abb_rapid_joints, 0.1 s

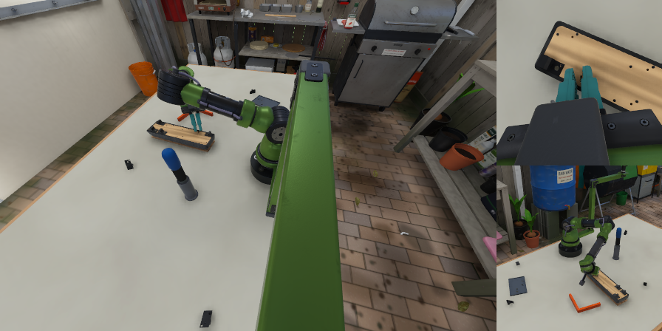R joints -15 68 -70 92 5 144 114, 348 -93 64, -31 58 -76, 88 48 1, 11. Camera -3 427 540, 14 -60 -78, -97 -23 0
MoveAbsJ [-14.7,67.8,-69.6,92.4,5.3,143.8,114.5], vmax, fine, tool0;
g_MoveTo 11.0;

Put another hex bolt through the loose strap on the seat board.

MoveAbsJ [-2.3,63.4,-53.6,85.4,-3.4,146.7,120.5], vmax, fine, tool0;
